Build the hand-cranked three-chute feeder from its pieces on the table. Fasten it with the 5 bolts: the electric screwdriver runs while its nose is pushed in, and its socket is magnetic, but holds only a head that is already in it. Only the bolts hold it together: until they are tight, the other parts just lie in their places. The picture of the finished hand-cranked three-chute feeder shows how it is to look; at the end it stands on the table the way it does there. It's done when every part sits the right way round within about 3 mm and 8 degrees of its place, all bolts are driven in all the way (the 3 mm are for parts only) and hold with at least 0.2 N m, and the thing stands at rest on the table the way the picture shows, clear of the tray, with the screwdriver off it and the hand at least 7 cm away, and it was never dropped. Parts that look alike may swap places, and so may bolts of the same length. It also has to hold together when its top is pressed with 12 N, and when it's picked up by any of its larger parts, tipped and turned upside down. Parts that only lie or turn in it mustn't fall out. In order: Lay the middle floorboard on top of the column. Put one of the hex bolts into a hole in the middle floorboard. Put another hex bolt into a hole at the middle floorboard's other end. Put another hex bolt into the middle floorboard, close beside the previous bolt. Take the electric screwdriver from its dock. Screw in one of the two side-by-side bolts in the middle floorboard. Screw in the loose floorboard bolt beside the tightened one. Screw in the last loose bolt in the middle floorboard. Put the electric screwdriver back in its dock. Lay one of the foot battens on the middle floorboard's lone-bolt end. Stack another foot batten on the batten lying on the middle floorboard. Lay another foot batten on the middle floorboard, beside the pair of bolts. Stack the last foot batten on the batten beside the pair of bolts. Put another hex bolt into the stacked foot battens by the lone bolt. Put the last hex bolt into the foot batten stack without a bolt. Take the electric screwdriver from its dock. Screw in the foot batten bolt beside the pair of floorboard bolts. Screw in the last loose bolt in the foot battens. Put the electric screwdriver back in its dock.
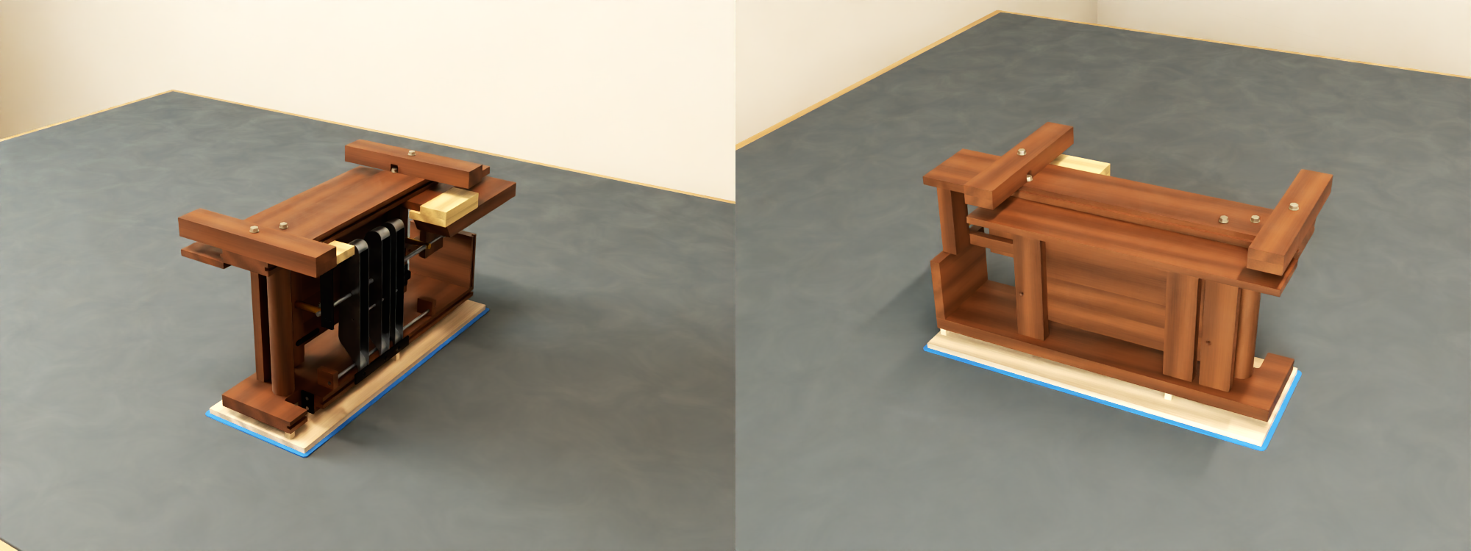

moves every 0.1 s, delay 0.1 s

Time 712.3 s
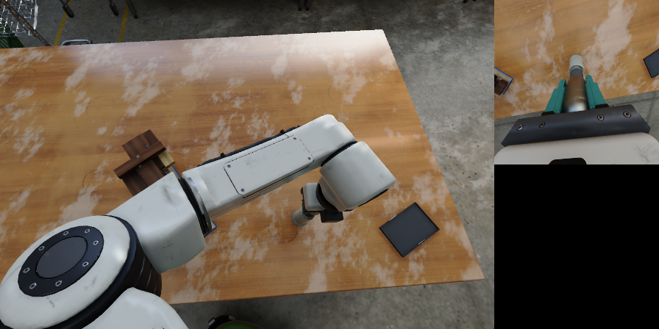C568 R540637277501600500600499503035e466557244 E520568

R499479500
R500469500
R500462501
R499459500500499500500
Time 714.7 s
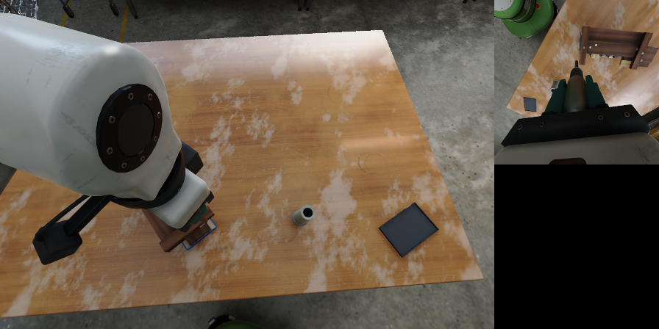C568 R478584267501600499419501559035e444535193 E520568

R476497498500470500500e500499490
R484507502500479501500
R492514504500489501500
R497515504
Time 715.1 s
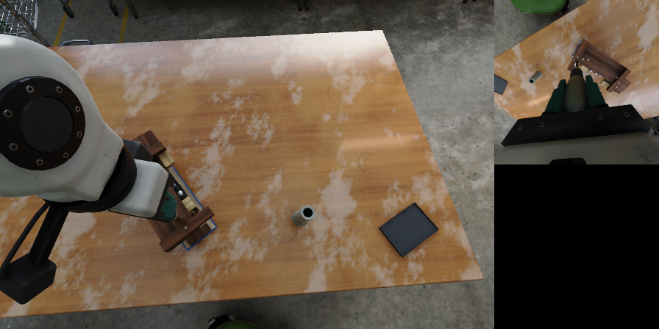C568 R467584267501600499401501516035e444535188 E520568

R500510502
R501503501
R500499500500500500500
R500498500
hold
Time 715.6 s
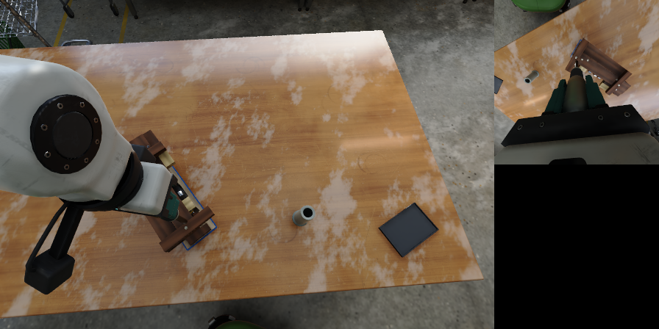C568 R466588267501600499401501514035e444538189 E520568

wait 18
R500500499
R500504497
R499508495
R499508494
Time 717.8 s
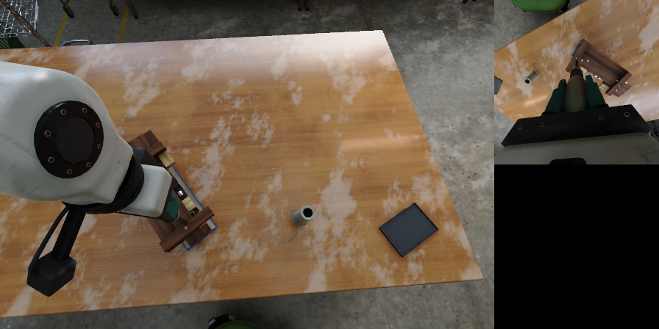C568 R466589267501600499401501514035e444539188 E520568

R499507495
R500504497
R500502499
hold
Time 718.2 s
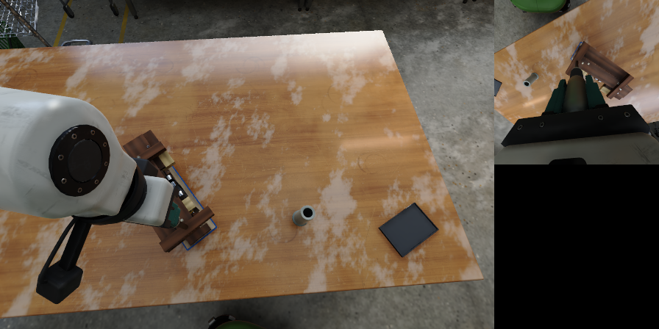C568 R466592265501600499401501514035e445541186 E520568

hold
R499499500
hold
R500500500
hold
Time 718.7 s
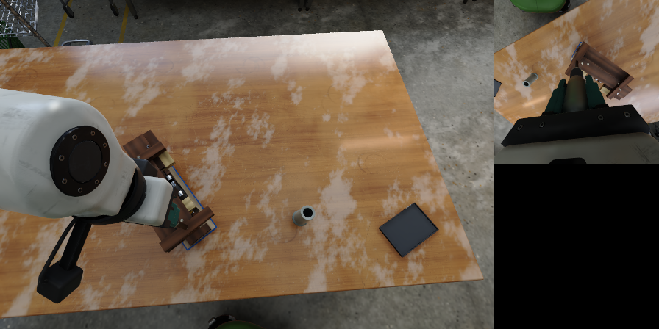C568 R466593265501600499401501514035e445541186 E520568

R501500500
hold
hold
hold
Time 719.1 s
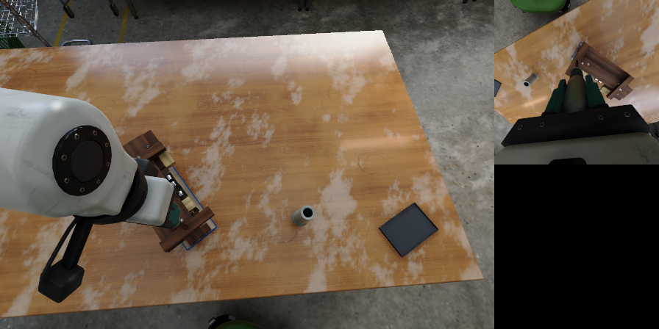C568 R466593265501600499401501514035e445541186 E520568

hold
hold
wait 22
R500501500
R500502500
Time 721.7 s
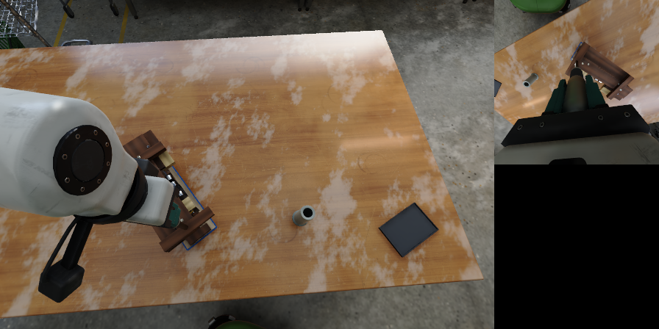C568 R466593265501600499401501514035e445541186 E520568

R500503500
R500504501
hold
hold
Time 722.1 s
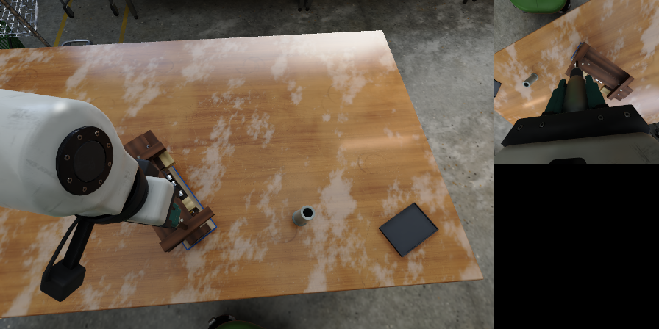C568 R466594265501600499401501514035e445541187 E520568

R501503500
hold
R500503500
hold
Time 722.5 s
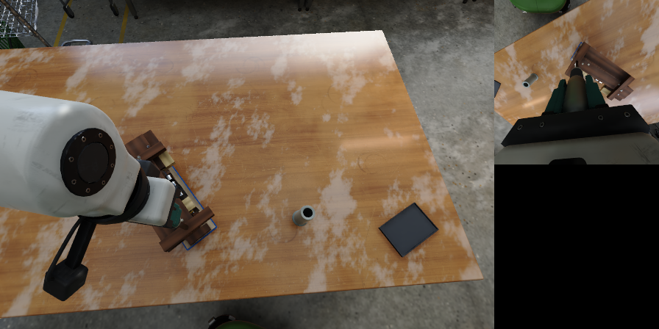C568 R466594265501600499401501514035e445542187 E520568

hold
hold
hold
Re506526500
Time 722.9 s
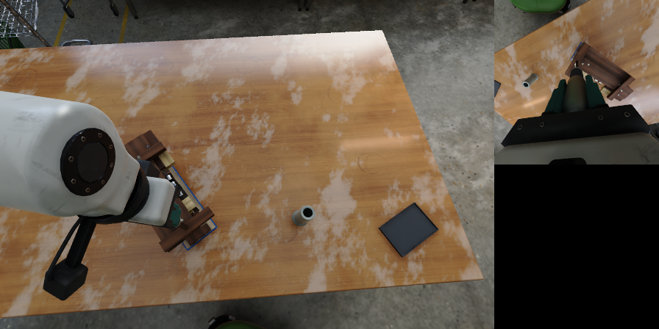C568 R466594265501600499401501514035e445542187 E520568

hold
hold
R500501500
R501500500
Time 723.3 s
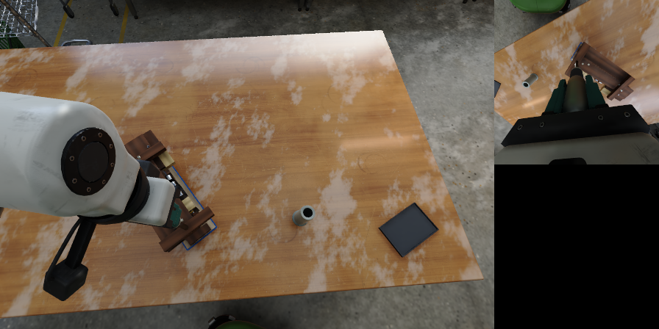C568 R466594265501600499401501514035e446548187 E520568

hold
R501502499
R500504499
hold
